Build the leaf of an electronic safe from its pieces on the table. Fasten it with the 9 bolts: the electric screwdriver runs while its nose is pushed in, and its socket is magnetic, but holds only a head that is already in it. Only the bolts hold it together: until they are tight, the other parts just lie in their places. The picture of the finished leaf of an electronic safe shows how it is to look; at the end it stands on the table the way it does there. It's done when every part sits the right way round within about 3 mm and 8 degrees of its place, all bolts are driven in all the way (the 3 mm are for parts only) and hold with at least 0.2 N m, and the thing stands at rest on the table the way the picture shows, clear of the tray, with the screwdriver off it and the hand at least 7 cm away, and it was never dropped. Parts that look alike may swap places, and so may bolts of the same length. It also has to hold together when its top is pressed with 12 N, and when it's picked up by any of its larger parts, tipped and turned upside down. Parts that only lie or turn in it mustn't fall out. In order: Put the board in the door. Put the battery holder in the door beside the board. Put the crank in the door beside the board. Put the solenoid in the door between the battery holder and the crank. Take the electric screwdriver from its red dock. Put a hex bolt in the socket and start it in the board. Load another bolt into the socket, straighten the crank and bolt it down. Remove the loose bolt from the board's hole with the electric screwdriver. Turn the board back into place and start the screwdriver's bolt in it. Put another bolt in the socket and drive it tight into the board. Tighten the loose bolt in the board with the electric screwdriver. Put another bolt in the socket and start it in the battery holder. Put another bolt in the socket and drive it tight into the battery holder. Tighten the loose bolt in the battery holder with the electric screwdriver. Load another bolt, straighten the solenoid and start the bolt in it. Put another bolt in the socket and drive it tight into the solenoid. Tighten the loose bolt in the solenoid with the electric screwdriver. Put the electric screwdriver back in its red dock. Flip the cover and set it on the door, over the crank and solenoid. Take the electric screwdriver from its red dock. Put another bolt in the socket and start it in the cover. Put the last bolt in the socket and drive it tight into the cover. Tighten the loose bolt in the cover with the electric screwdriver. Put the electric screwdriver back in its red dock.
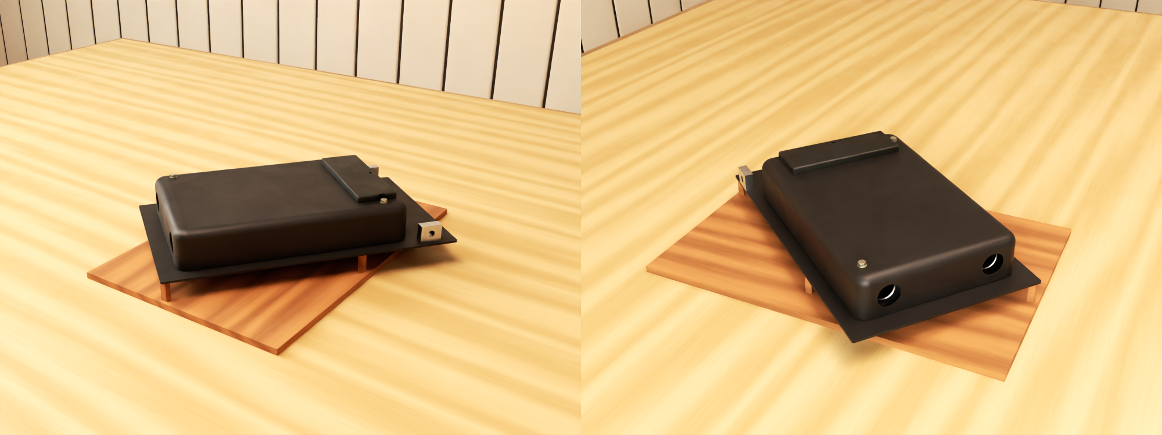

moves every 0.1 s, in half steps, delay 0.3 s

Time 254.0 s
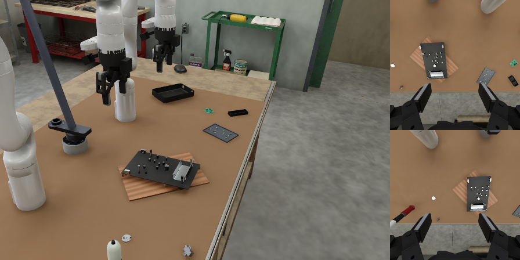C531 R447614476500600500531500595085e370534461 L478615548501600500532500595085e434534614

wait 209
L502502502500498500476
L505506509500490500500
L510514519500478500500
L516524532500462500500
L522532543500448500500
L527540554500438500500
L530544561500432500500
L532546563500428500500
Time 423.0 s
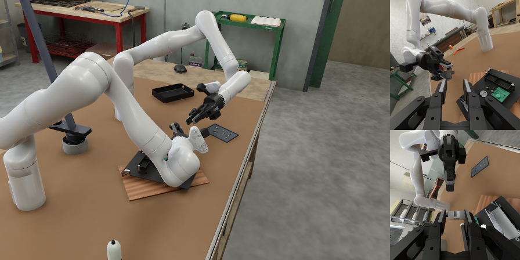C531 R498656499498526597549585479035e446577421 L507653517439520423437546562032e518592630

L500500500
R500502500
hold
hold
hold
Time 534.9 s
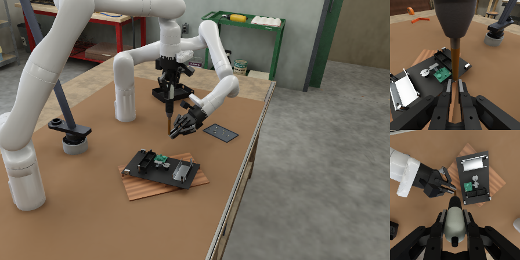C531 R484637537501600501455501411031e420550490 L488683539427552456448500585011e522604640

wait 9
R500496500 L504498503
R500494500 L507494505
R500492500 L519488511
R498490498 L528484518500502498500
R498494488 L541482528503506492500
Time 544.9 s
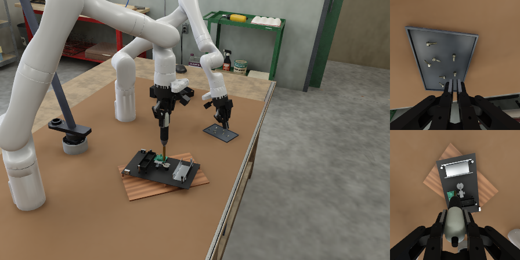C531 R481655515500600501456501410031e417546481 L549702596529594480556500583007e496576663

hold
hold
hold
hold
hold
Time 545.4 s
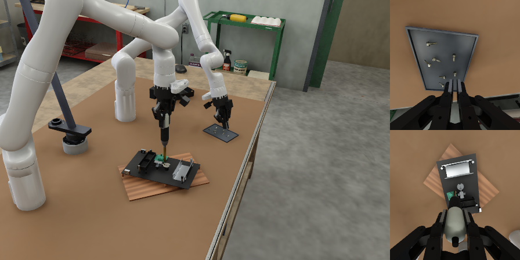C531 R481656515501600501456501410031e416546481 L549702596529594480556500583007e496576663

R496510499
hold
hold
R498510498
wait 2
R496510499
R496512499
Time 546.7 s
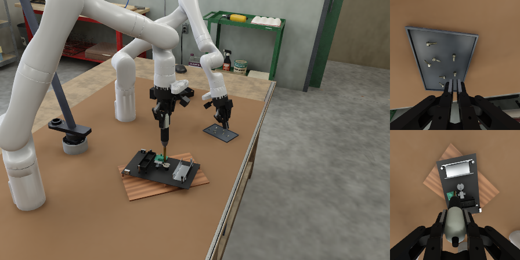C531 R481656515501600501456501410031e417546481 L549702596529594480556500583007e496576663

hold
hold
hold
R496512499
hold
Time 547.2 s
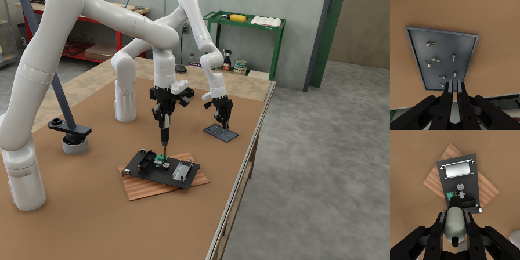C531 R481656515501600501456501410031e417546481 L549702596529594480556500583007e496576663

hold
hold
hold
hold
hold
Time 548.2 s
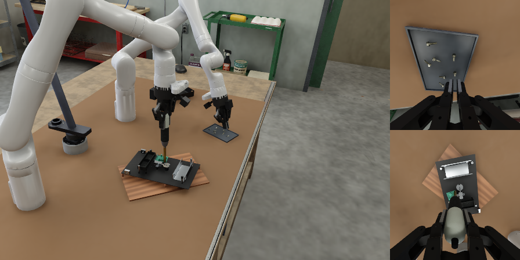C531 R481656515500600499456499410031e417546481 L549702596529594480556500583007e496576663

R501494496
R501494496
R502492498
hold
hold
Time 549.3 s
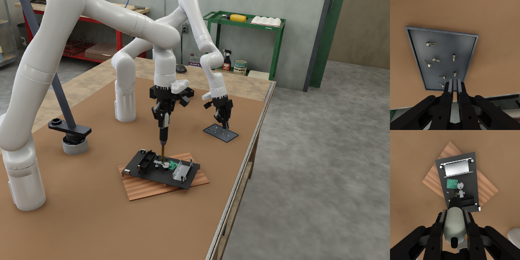C531 R481656515499600501456500410031e417546481 L549702596529594480556500583007e496576663

hold
hold
hold
hold
hold
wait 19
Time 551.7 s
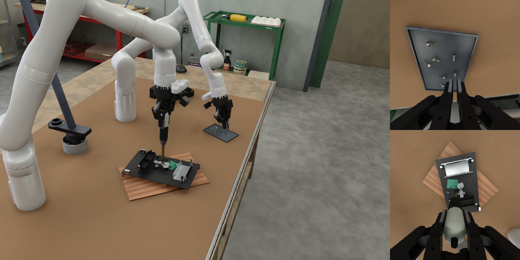C531 R481656515499600501456501410031e417546481 L549702596529594480556500583007e496576663

hold
hold
hold
hold
hold
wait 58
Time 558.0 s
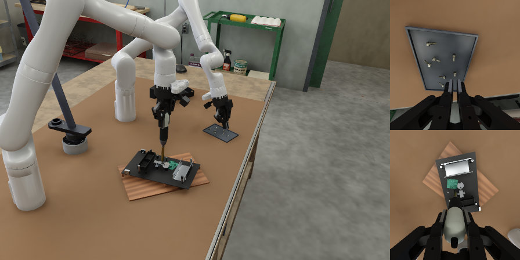C531 R481656515499600501456501410031e417546481 L549702596529594480556500583007e496576663

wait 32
L500494500
R500494500 L500484500
R500488500 L502466500
R500480500 L500448498500498500500
R500472500 L495434493500492502538
R499462496 L486434482499480504500
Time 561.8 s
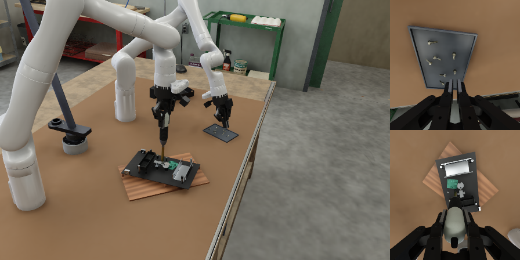C531 R481655515499600501456501410031e417546481 L549700596529594480556500583007e495575663

R495458489 L478450471499468506500
R493462477 L471470462499460506500e476436408
R488468468 L469486460499456506500e475432384
R484474455 L468490455497452506500e472440377
R477482445 L466494455497450508500e471452381
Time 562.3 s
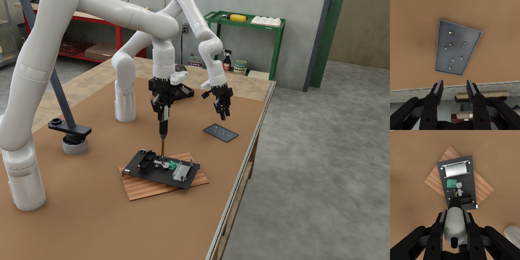C531 R480647514500600501456501410031e414544479 L545685591529594485541502591044e487565659

R474488434 L464494451495448507500e469462385
R472488426 L462494449495444505500e466470389
R470488419 L459494446495440505500e464476390
R469488413 L455496444493440507500e462482394
R468486409 L457494442493438505500e459488400
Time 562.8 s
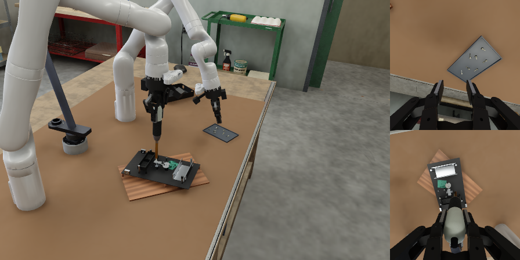C531 R475642500500600501456501410031e406540473 L537683579528596495497506600045e481551628

R468486407 L456496440493436505500e456492403
R466486407 L454494437492436503500e452496407
R464488408498500500500 L452496439492434503500e447498410
R464486406 L454496435490434501500e443502412
R465486411 L454496435490434499500e441506415
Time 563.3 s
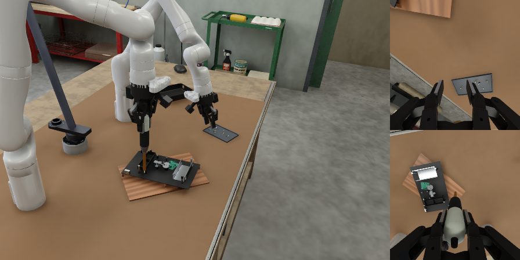C531 R467639477500600501456501410031e394536465 L526682564524597503442511581045e471546601

R471488417 L454496435492434499500e436510417
R475490432 L452496437492434499500e430514418
R482494451 L454496437492434497500e424518417
R488496470 L454496437493434495500e418524419
R496498487 L452496435493434493500e410534415
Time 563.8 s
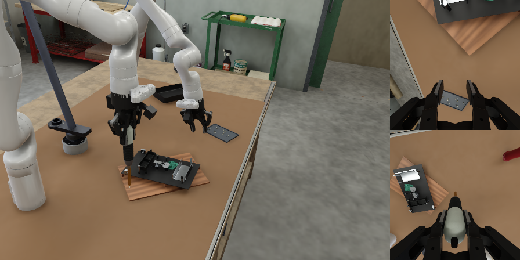C531 R459636454501600501456501410031e383534461 L514681548519598508407516532045e456547579

L450496435493432491500e404544415
L450498435495430491500e399556412
R500498500 L452498435495430491500e399570410
L454498437497434492500e404582415
L456498440499438492500e414590422
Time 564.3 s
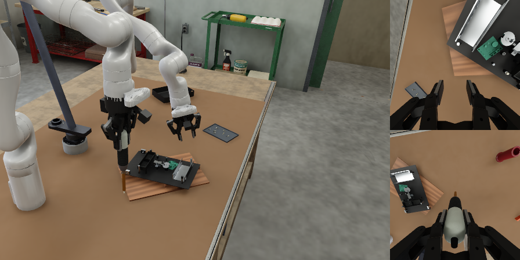C531 R457636448500600500456500410031e382534460 L501680531518598512407521470045e435554557

L462500449499444492500e430590432
L467500457501452492500e449584443
L471500462501456494500e468572455
L471506462501456496500
L472510466503456496500
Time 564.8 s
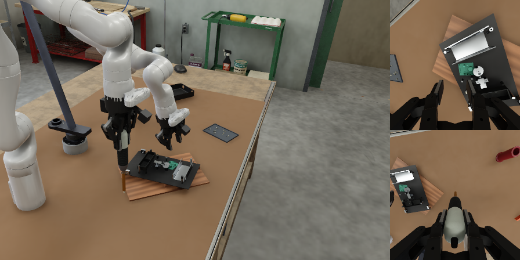C531 R457636448500600500456500410031e382534460 L490678516517597519440526424045e411575536

L477520473503464496500
L486532482503474496500
L495540491502486498500e503536480
L500542500
L502534502
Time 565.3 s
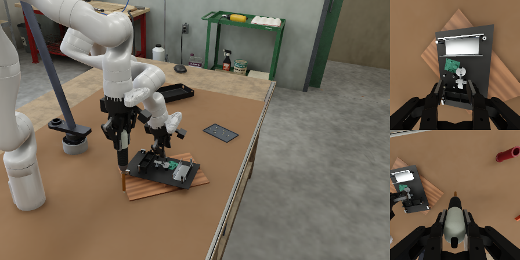C531 R457636448501600500456500410031e382534460 L482681507514596526472529408045e406589528

L502524502
L502512500
L502504500
hold
hold
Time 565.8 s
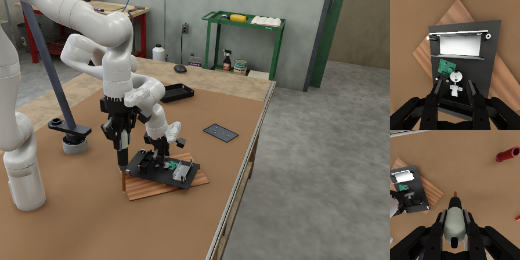C531 R457636448501600500456500410031e381534460 L482689506513595527476530408045e406596524

hold
hold
hold
hold
hold
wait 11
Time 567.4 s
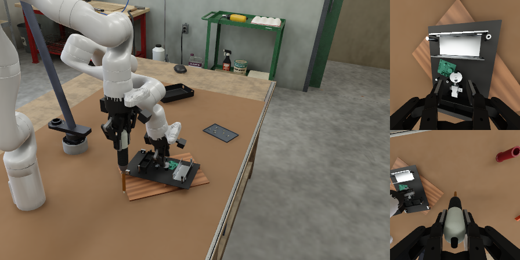C531 R457636448501600500456500410031e382534460 L482690506513595527476530408045e407596524

hold
hold
hold
hold
hold
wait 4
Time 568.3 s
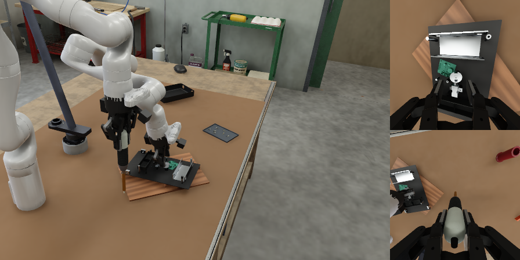C531 R457636448501600500456500410031e382534460 L482690506513595527476530408045e407596524

hold
hold
hold
hold
hold
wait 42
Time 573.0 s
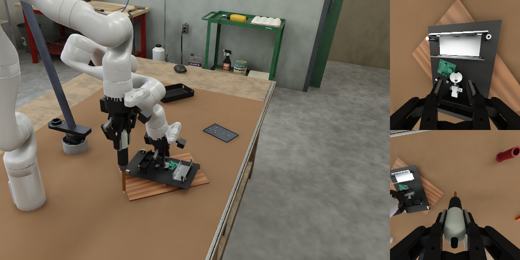C531 R457636448501600500456500410031e382534460 L482690506513595527476530408045e407596524

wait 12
L500500500500500500492
L500504500498498500500
L502508500
L504514503
L504520503500498500500
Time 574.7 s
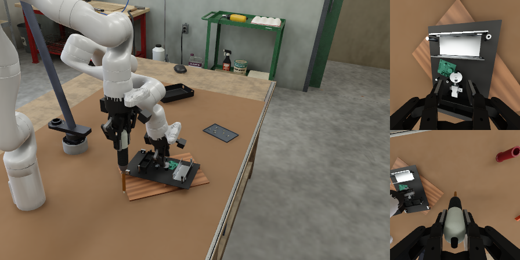C531 R457636448501600500456500410031e382534460 L482690506513595527476530408045e407596524

L503522504
L501518504e497516494
L501512504
L500508502
L502504500
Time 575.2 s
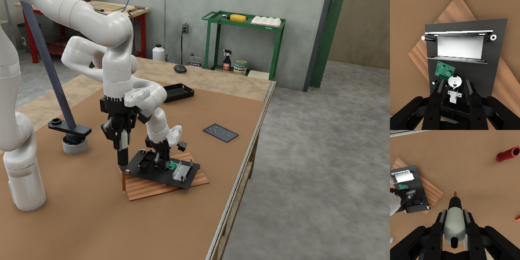C531 R457636448501600500456500410031e382534460 L483694507513596527477529407037e407598523

hold
L500502500
hold
hold
hold
hold
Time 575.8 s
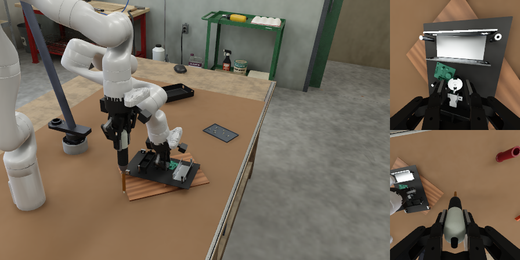C531 R457636448501600500456500410031e382534460 L484696507513596527477529407037e407599523

hold
hold
L500498500500500500463
hold
hold
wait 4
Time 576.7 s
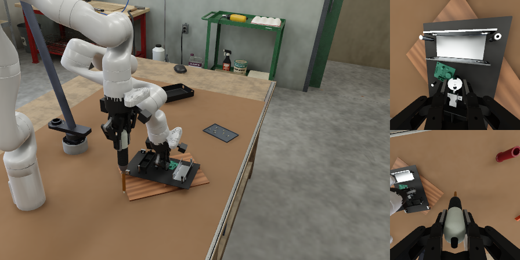C531 R457636448501600500456500410031e382534460 L483696507513596527477529407027e407599523

hold
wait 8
L500498500
L500496500
L500494500498500502500
L502494500494500503500
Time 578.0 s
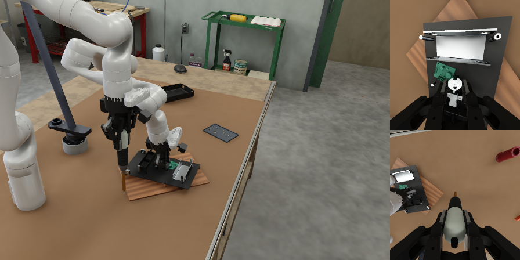C531 R457636448501600500456500410031e382534460 L483695507513596527477529407027e407599523

L502496502489500505500
L501498504485500508500
L499498504481502510500
L502496502481502510500
L500498502481502510500
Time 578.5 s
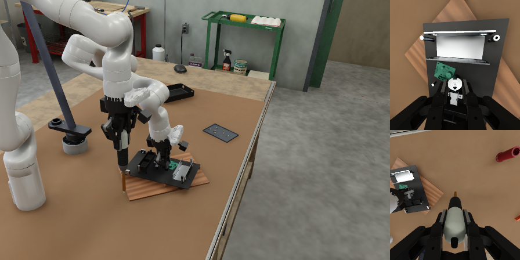C531 R457636448501600500456500410031e382534460 L484694507510597521476523406027e408596524

L502498502483502510500
L502498502483500508500
L500498500487500506500
L500500502494500503500
L502498500496500501500
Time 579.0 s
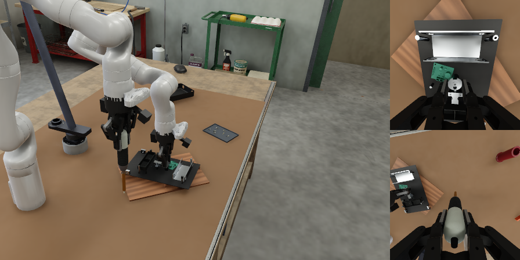C531 R457636448501600500456500410031e381534460 L484694508502600505474505404027e413586528

hold
hold
hold
hold
hold
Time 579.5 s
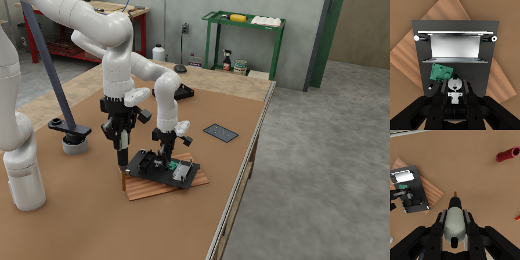C531 R457636448501600500456500410031e381534460 L484694508500600499474499403027e416582530

hold
hold
hold
hold
hold
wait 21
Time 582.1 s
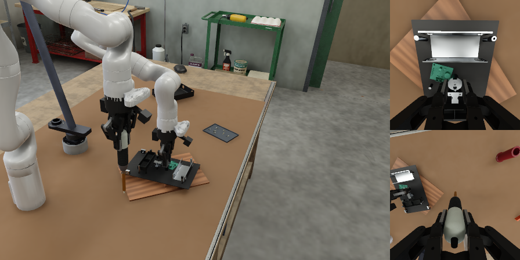C531 R457636448501600500456500410031e382534460 L484694508500600499474499404027e416582530

hold
hold
hold
hold
hold
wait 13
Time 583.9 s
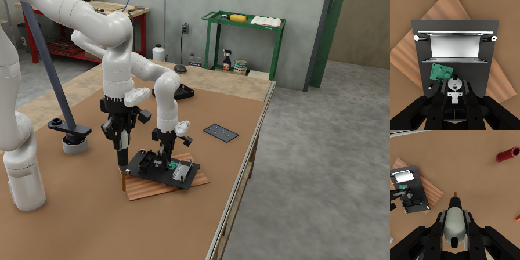C531 R457636448501600500456500410031e382534460 L484694508500600499474499404027e416582530

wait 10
L498502500500502502500
L498504500497502504500
L500504500
L500504500
L498504500
L500504500
L500504500
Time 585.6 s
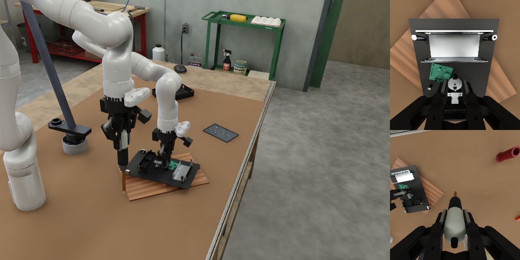C531 R457636448501600500456500410031e382534460 L484695508498600499473498404027e417582531

L500504500
L500504500
L500500500
hold
hold
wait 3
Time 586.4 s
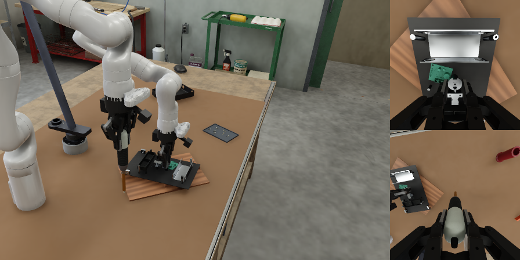C531 R457636448501600500456500410031e382534460 L484695508498600498473498404027e417582530

hold
hold
hold
hold
hold
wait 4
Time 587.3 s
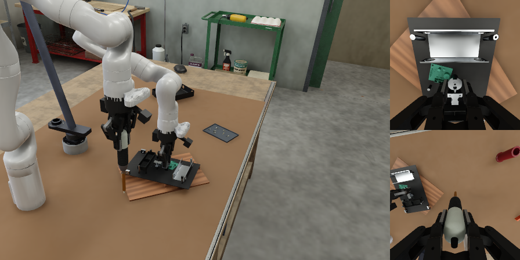C531 R457636448501600500456500410031e382534460 L484695508498600498473498404027e417582530

hold
hold
hold
hold
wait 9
L502502500
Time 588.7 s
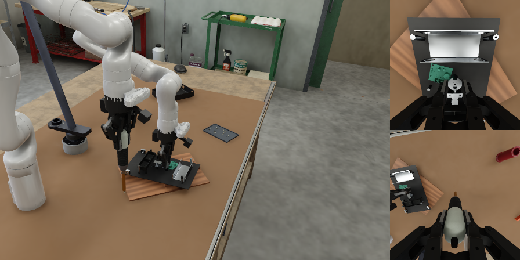C531 R457636448501600500456500410031e382534460 L484695508498600498473498404027e417582530

hold
L502504500
hold
L500504502
hold
L500502500
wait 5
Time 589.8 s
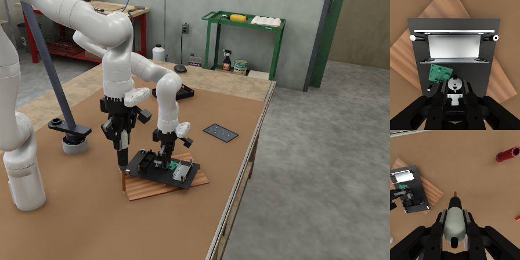C531 R457636448501600500456500410031e382534460 L484695508498600498473498404027e418582530

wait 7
Le584410566
hold
L500502500
hold
hold
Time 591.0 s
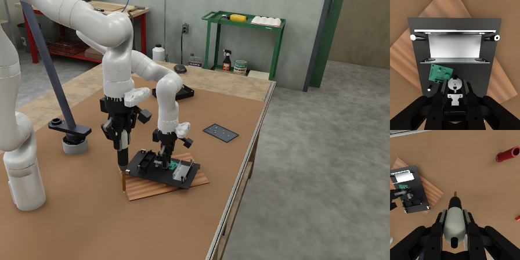C531 R457636448501600500456500410031e381534460 L484696508498600499474498404027e420579532

hold
hold
hold
hold
hold
hold
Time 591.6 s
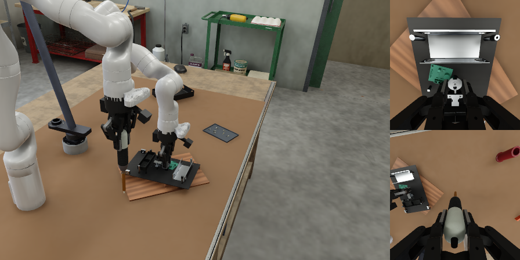C531 R457636448501600500456500410031e381534460 L484696508498600498473498404027e428571539

hold
hold
hold
hold
hold
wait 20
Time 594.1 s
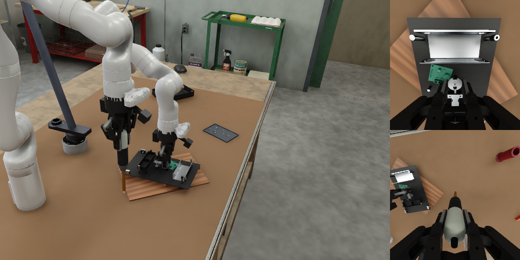C531 R457636448501600500456500410031e381534460 L484696508498600498473498404027e428571539

hold
hold
hold
hold
hold
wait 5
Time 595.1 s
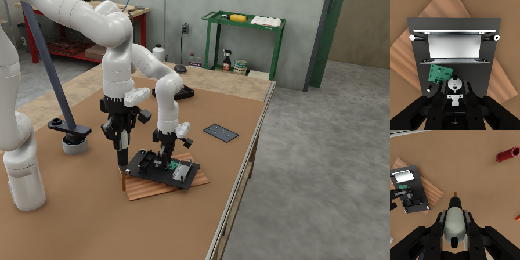C531 R457636448501600500456500410031e381534460 L484696508498600498473498404027e428571539

hold
hold
hold
hold
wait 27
L500500500500500500514
